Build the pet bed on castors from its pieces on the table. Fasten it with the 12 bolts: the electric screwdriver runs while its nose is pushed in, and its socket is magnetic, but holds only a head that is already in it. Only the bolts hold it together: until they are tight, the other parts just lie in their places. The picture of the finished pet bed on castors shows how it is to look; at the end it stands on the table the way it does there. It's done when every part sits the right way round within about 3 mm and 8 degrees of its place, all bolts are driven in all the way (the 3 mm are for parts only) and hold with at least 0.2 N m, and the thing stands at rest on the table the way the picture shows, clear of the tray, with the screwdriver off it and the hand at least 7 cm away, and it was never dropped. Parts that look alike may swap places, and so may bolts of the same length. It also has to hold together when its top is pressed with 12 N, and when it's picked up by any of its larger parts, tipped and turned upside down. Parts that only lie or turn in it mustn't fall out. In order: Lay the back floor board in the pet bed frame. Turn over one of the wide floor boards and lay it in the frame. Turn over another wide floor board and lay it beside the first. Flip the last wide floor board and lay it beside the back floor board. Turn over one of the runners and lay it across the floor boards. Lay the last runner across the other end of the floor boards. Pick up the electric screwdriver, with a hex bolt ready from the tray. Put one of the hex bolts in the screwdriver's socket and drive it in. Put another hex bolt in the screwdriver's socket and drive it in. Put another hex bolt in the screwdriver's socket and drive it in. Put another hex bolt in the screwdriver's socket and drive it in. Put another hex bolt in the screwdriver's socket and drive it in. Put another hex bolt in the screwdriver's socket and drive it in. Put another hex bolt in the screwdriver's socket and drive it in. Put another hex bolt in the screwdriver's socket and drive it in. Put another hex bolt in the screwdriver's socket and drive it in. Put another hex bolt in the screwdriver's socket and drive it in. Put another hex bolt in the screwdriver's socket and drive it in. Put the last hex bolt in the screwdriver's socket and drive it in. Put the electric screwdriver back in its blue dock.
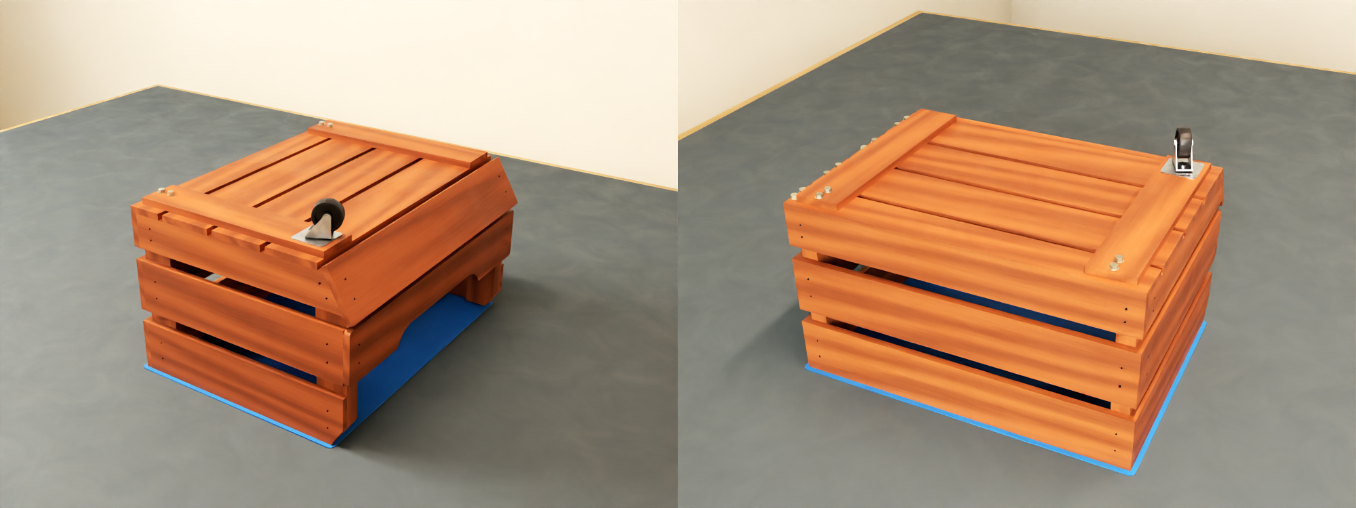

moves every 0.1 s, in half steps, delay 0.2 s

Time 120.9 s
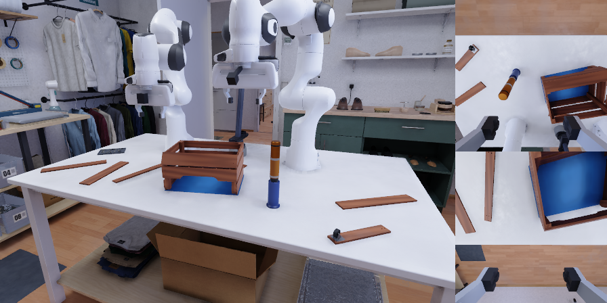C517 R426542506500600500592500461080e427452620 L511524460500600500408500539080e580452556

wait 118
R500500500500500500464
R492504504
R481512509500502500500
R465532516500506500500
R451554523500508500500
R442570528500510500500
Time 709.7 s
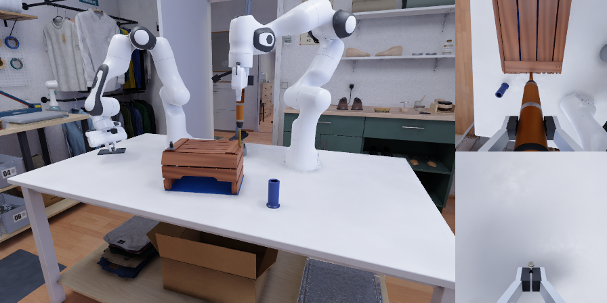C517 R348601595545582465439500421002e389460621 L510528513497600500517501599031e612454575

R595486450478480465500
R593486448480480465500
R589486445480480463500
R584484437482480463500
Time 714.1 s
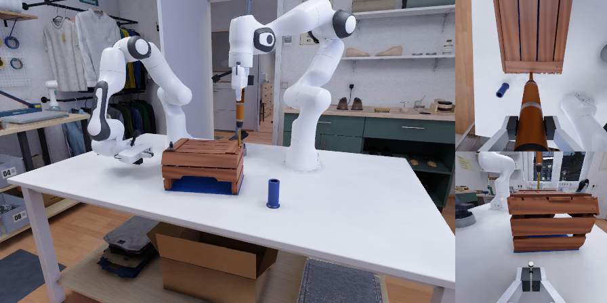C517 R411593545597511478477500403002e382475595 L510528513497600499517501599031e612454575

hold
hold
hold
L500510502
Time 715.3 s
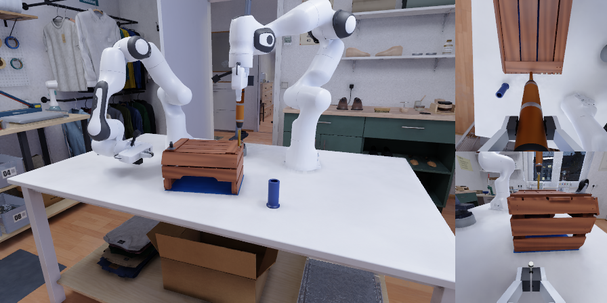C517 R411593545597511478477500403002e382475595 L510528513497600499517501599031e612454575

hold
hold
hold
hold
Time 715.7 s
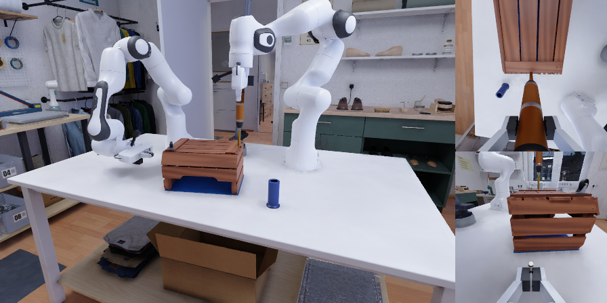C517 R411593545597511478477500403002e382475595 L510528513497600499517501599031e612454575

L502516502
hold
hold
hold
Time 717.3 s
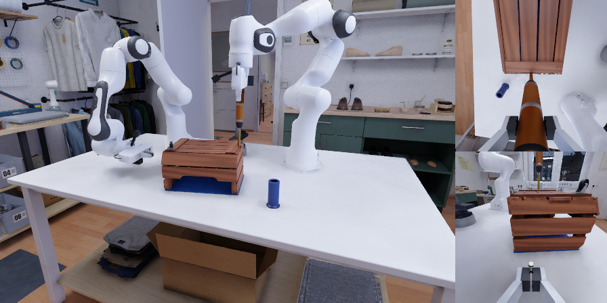C517 R411593545597511478477500403002e382475595 L510528513497600499516501599031e612454575

L502500502
L502494502
L502492502
L502494500
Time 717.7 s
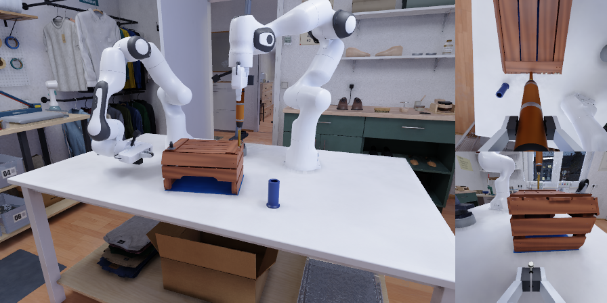C517 R411593545597511478477500403002e382475595 L510527513497600499517501599031e613454575

L500492500
hold
hold
hold
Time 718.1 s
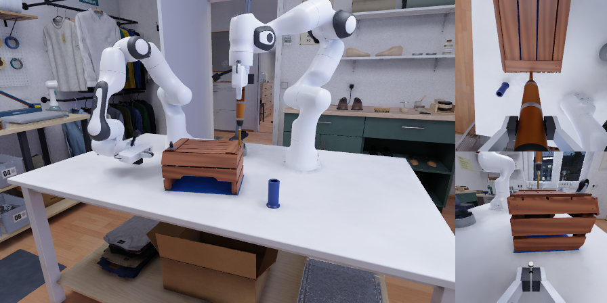C517 R411593545597511478477500403002e382475595 L510526513497600499517501599031e613454575

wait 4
L500502500
L500504500
L500504500
L500504500
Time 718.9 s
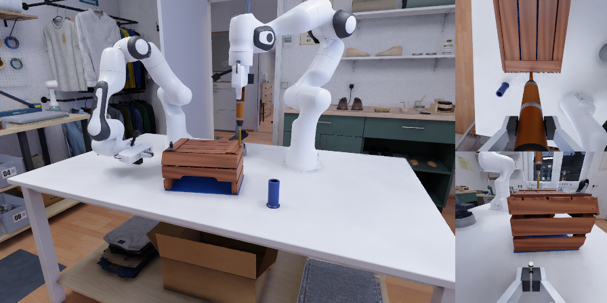C517 R411593545597511478477500403002e382475595 L510527513497600499517501599031e612454575

L500506498
L500508498
L500510500
hold
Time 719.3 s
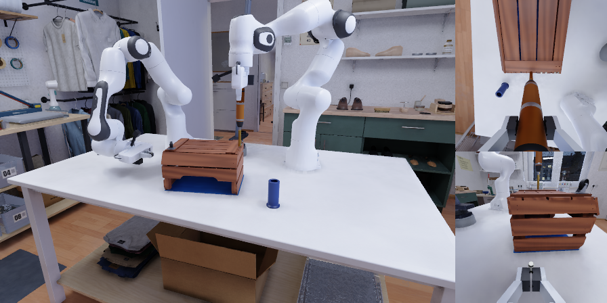C517 R411593545597512478477500403002e382475595 L510527513497600500517501599031e612454575

L500506500
hold
hold
hold
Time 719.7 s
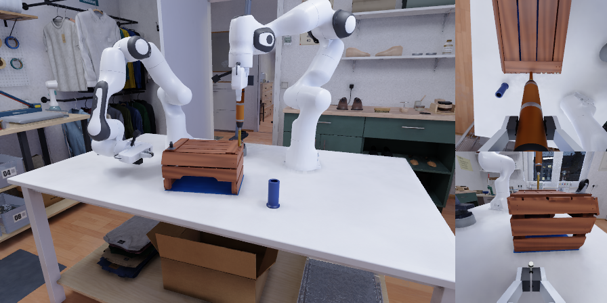C517 R411593545597511478477500403002e382475595 L510528513497600500517501599031e612454575

hold
hold
hold
L502504502
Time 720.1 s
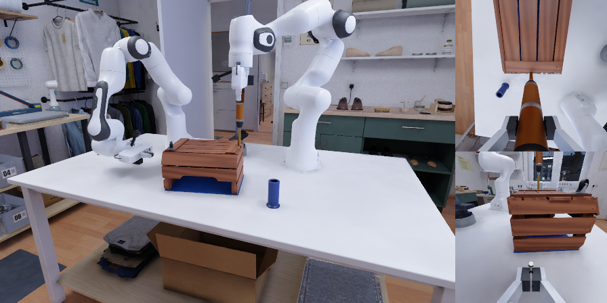C517 R411593545597511478477500403002e382475595 L510528513497600499517501599031e612454575

L502494502
L502490502
L500492500
hold
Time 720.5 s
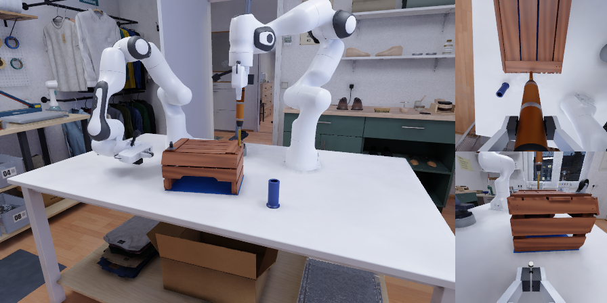C517 R411593545597511478477500403002e382475595 L510527513497600499517501599031e613454575

L500500500
L500504500
L500504500
L500504500
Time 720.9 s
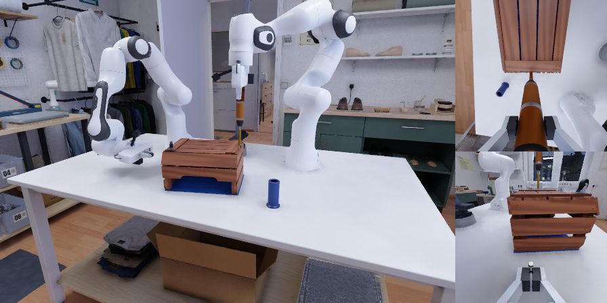C517 R411593545597512478477500403002e382475595 L510527513497600499517501599031e612454575

L500506500
L500508500
L500508500
L500508500
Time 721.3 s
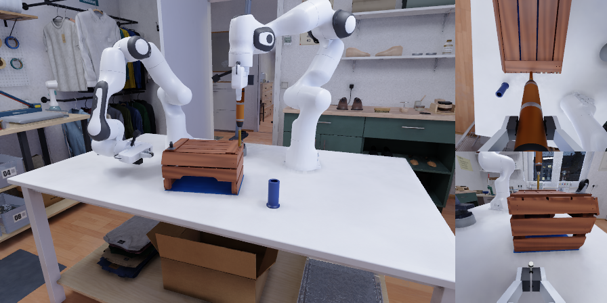C517 R411593545597511478477500403002e382475595 L510527513497600499517501599031e612454575

hold
hold
hold
hold
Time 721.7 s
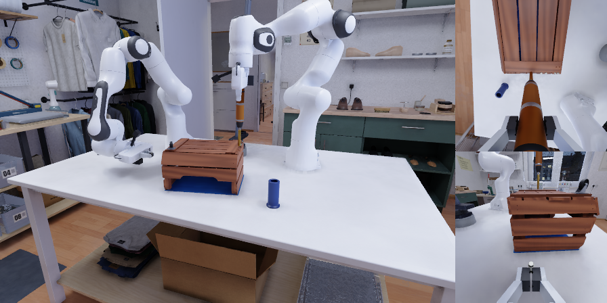C517 R411593545597511478477500403002e382475595 L510528513497600499517501599031e612454575

hold
hold
hold
hold
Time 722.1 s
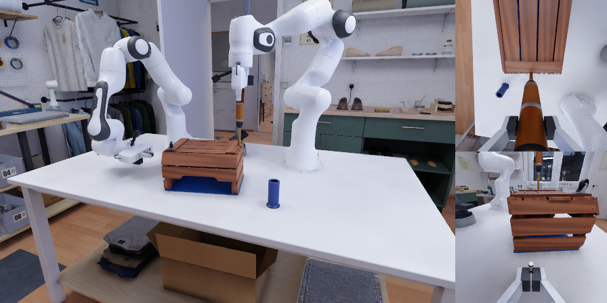C517 R411593545597511478477500403002e382475595 L510528513497600499517501599031e612454575

L502510500
hold
L502510502
hold
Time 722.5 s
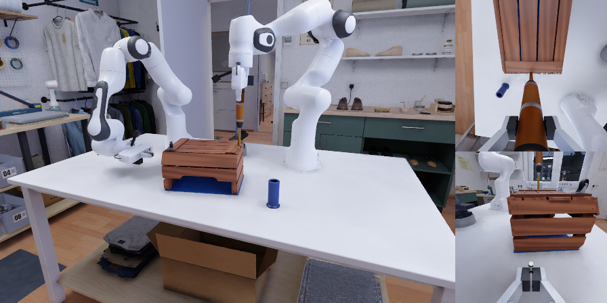C517 R411593545597511478477500403002e382475595 L510528513497600499517501599031e612454575

L500510502
hold
hold
L502512500
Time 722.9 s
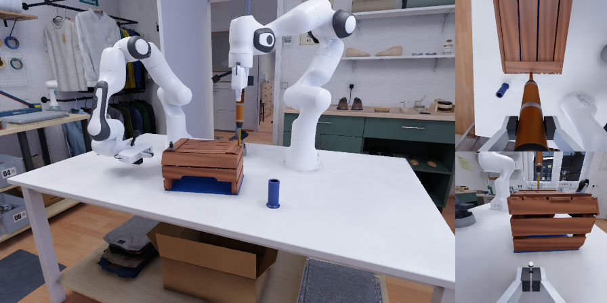C517 R411593545597511478477500403002e382475595 L510528513497600499517501599031e612454575

Le502500492
hold
hold
hold
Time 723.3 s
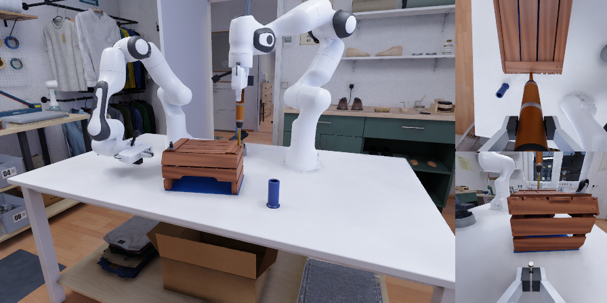C517 R411593545597512478477500403002e382475595 L510528513497600499517501599031e612454574

hold
L502514502
hold
hold
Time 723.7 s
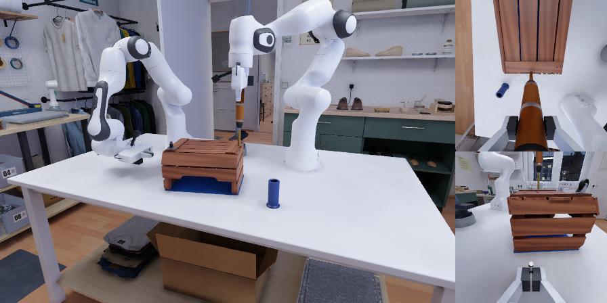C517 R411593545597511478477500403002e382475595 L510528513497600499517501599031e613454574

hold
hold
hold
L502516500
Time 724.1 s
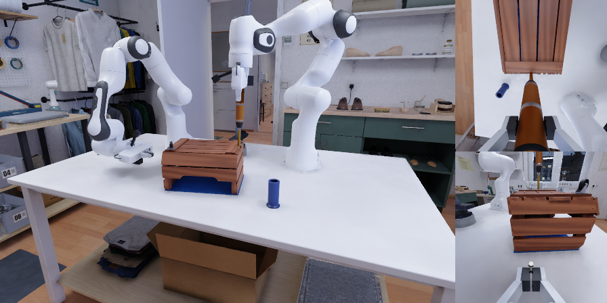C517 R411593545597511478477500403002e382475595 L510528513497600499517501599031e613454574

hold
hold
hold
hold
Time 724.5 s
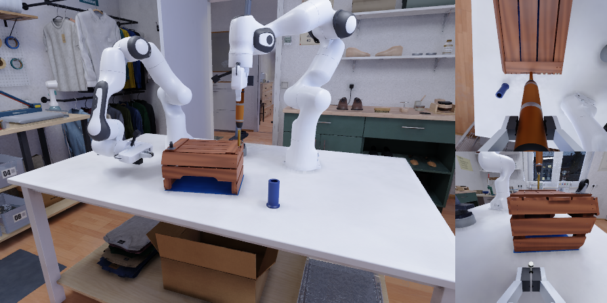C517 R411593545597511478477500403002e382475595 L510528513497600499517501599031e612454574

hold
L502518502
hold
hold
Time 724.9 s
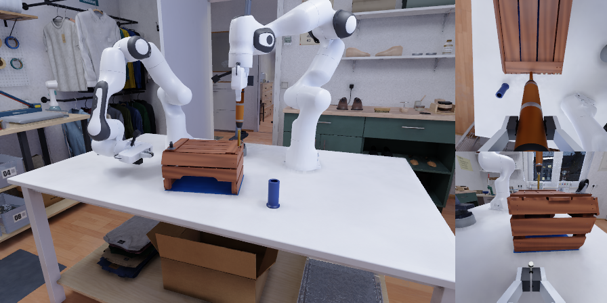C517 R411593545597511478477500403002e382475595 L510528513497600499517501599031e612454574

hold
hold
hold
hold
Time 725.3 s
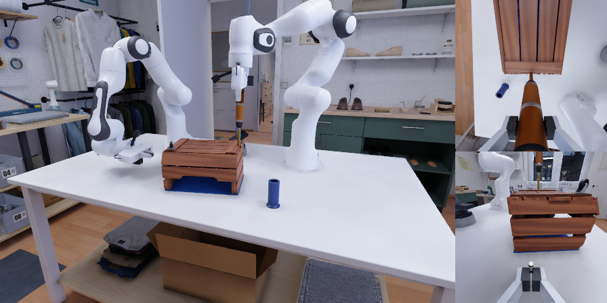C517 R411593545597511478477500403002e382475595 L510528513497600499517501599031e612454574

hold
hold
hold
hold
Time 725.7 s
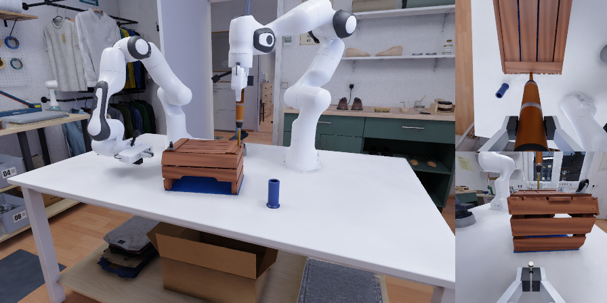C517 R411593545597511478477500403002e382475595 L510528513497600499517501599031e612454574

hold
hold
hold
hold
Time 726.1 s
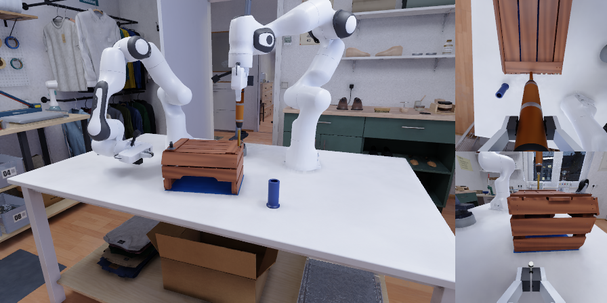C517 R411593545597511478477500403002e382475595 L510528513497600499517501599031e612454574

hold
hold
hold
hold
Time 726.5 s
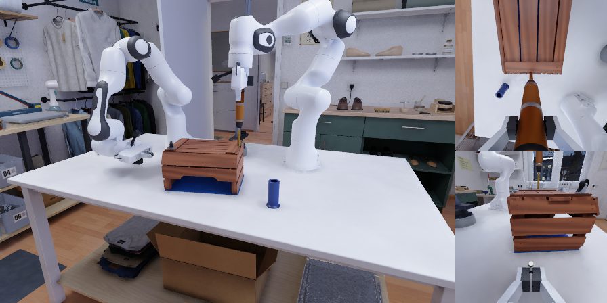C517 R411593545597511478477500403002e382475595 L510528513497600499517501599031e612454574

hold
hold
hold
hold
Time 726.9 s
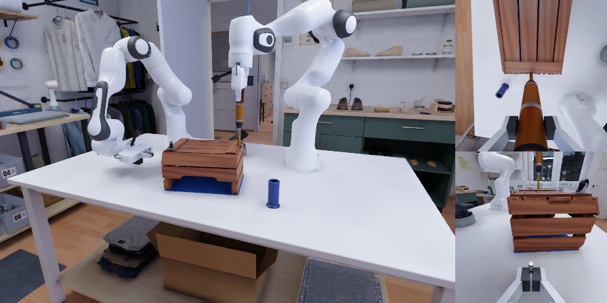C517 R411593545597511478477500403002e382475595 L510528513497600499517501599031e612454574

hold
hold
hold
hold
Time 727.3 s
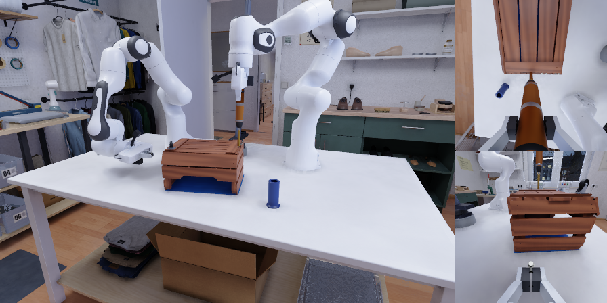C517 R411593545597511478477500403002e382475595 L510528513497600499517501599031e612454574

hold
hold
hold
hold
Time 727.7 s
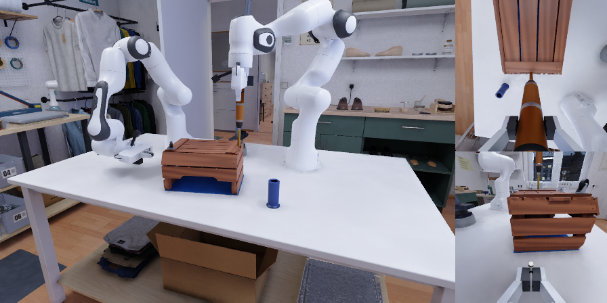C517 R411593545597511478477500403002e382475595 L510528513497600499517501599031e612454574

L504516500
L502510500
L502504502
L500498502
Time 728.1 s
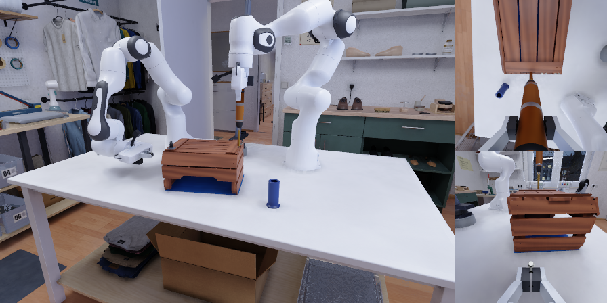C517 R411593545597512478477500403002e382475595 L510528513497600500517501599031e612454574

L500494500
L500492500
L500492500
hold
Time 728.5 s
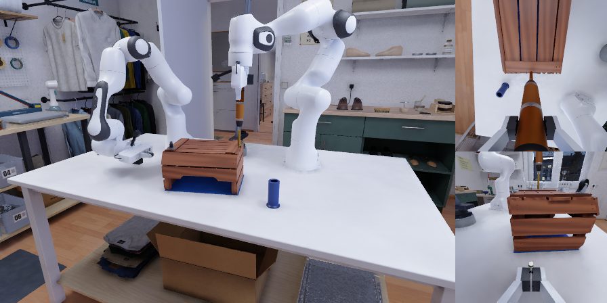C517 R411593545597511478477500403002e382475595 L510527513497600499517501599031e612454574

hold
hold
hold
hold
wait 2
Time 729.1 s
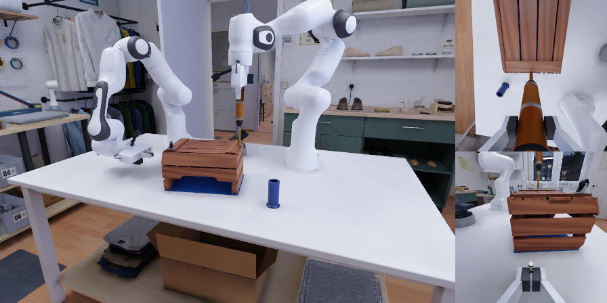C517 R411593545597511478477500403002e382475595 L510526513497600499517501599031e612454574

hold
hold
hold
hold
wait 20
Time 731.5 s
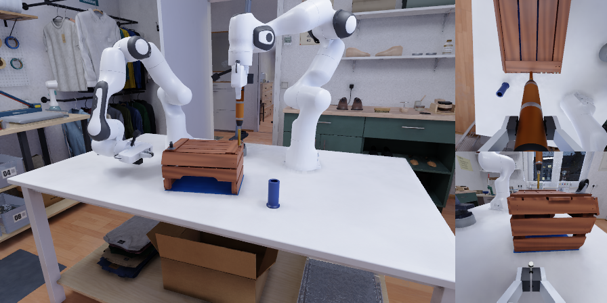C517 R411593545597511478477500403002e382475595 L510526513497600499517501599031e613454575

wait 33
L502498500
L504498500
L504498500
L504498500
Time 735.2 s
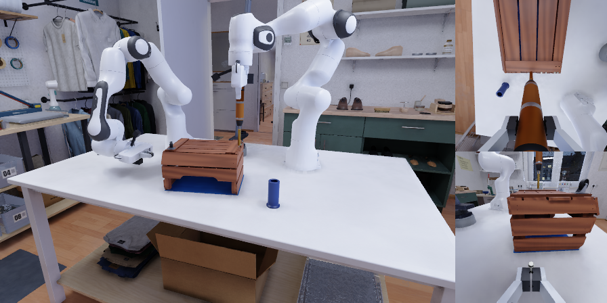C517 R411593545597511478477500403002e382475595 L510526513497600499517501599031e613454575

hold
hold
hold
hold
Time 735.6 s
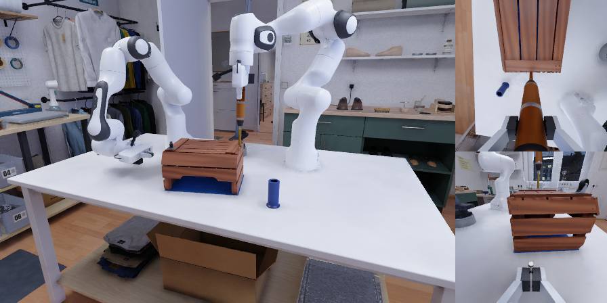C517 R411593545597511478477500403002e382475595 L510526513497600499517501599031e613455575

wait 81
L502498498
hold
hold
L500500500
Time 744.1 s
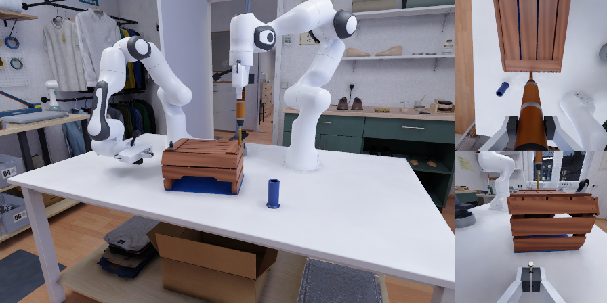C517 R411593545597511478477500403002e382475595 L511526513497600499517501599031e613455575

hold
hold
hold
hold
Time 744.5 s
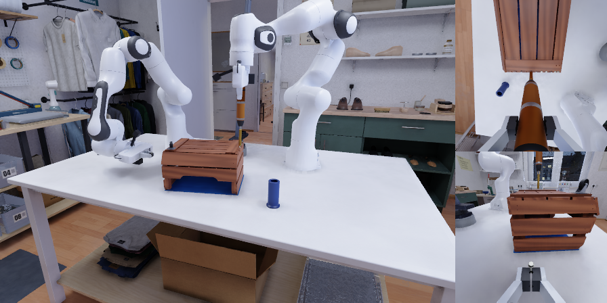C517 R411593545597511478477500403002e382475595 L511526513497600499517501599031e613455575

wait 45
L502500500
L502502500
L500502500
hold
L500500500
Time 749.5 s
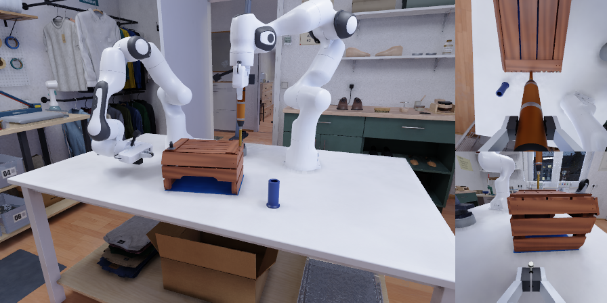C517 R411593545597511478477500403002e382475595 L511527513497600499517501599031e613455575

hold
hold
hold
hold
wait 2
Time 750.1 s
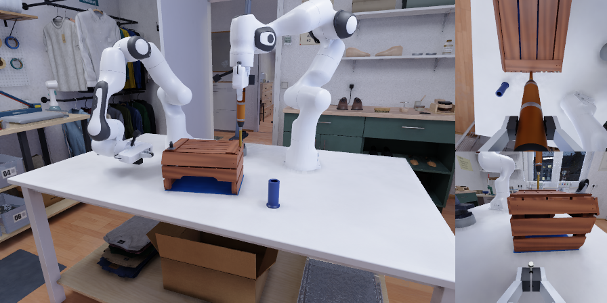C517 R411593545597511478477500403002e382475595 L511527513497600499517501599031e613455575

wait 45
L500502500
L500506500
L500510500
L500512500
L500510500
hold
hold
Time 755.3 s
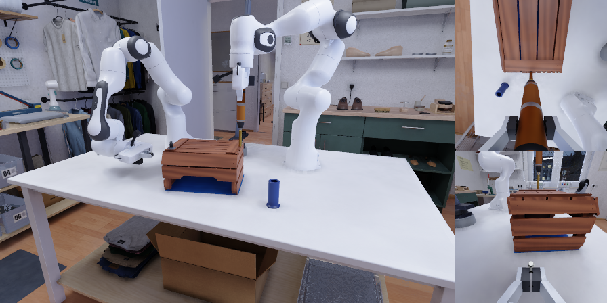C517 R411593545597512478477500403002e382475595 L511528513497600500517501599031e613454575

L500508500
hold
hold
hold
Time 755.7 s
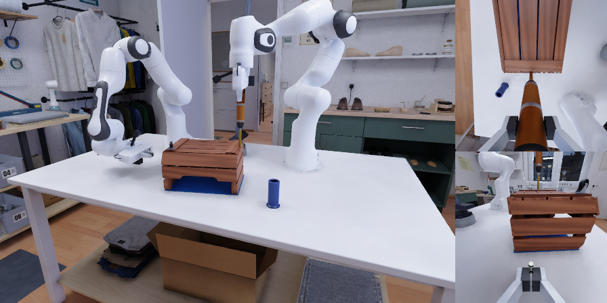C517 R411593545597511478477500403002e382475595 L510528513497600500517501599031e613454575

L502508500
hold
hold
hold
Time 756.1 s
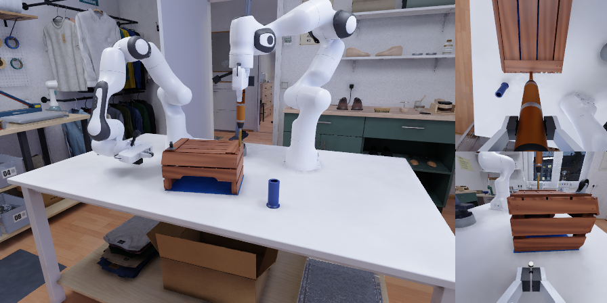C517 R411593545597511478477500403002e382475595 L511528513497600500517501599031e613454575

hold
L502508500
hold
hold
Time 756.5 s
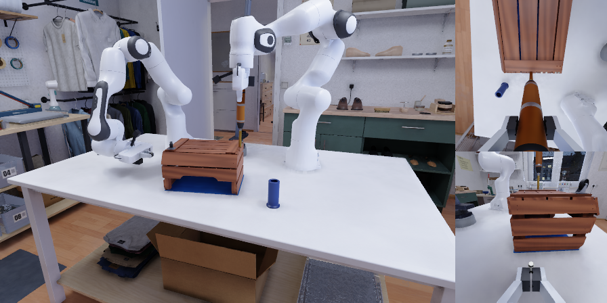C517 R411593545597511478477500403002e382475595 L511528513497600500517501599031e613454575

L500508500
hold
hold
hold
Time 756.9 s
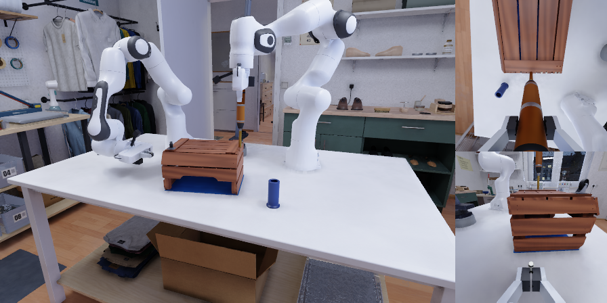C517 R411593545597511478477500403002e382475595 L510529513497600500517501599031e612454574

L502508500
hold
hold
hold
